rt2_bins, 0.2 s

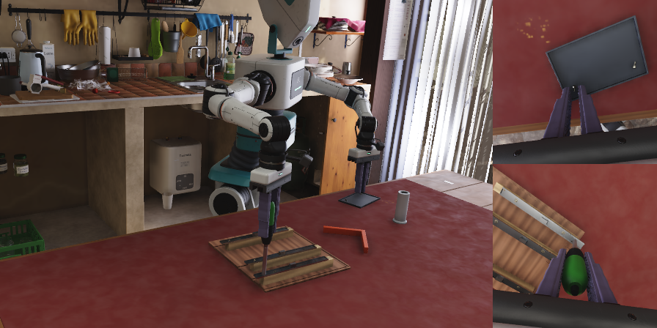R 264 -755 158, 0 -2 -100, -23 -97 1, 30. L 414 66 24, 1 -1 -100, -60 -80 0, 13. Base. Camera 569 -1942 702, -28 91 -29, 95 31 5

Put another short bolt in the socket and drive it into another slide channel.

0 128 128 128 128 128 128 214 128 128 132 128 128 128 229 128 128 128
